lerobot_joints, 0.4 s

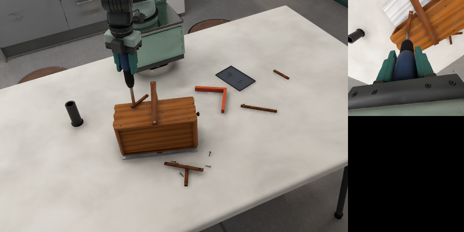R joints 1 20 -24 111 6 50 16, 400 -193 316, 0 -7 -100, 68 73 -5, 36. Camera 1240 -337 920, -67 22 -70, 39 92 -8
{"j1.pos": 0.5, "j2.pos": 20.1, "j3.pos": -24.1, "j4.pos": 110.6, "j5.pos": 5.9, "j6.pos": 49.7, "j7.pos": 15.5, "grip.pos": 39}

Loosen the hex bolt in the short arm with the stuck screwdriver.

{"j1.pos": -2.3, "j2.pos": 22.3, "j3.pos": -25.0, "j4.pos": 110.1, "j5.pos": 2.3, "j6.pos": 50.1, "j7.pos": 19.7, "grip.pos": 0}
